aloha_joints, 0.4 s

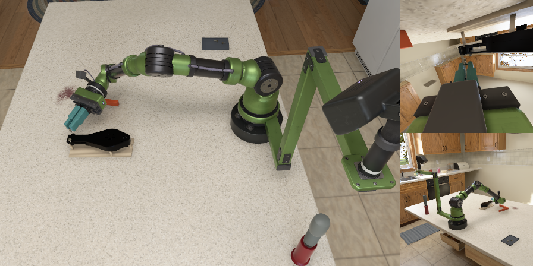R joints -8 70 -43 79 82 121 7, 588 32 86, 49 85 -19, -87 50 0, 8. Camera 249 765 891, -5 -64 -77, -100 8 0
[-0.145, 1.217, -0.742, 1.385, 1.425, 2.113, 0.127, 0.09]

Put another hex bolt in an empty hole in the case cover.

[-0.146, 1.221, -0.738, 1.386, 1.430, 2.108, 0.124, 0.00]
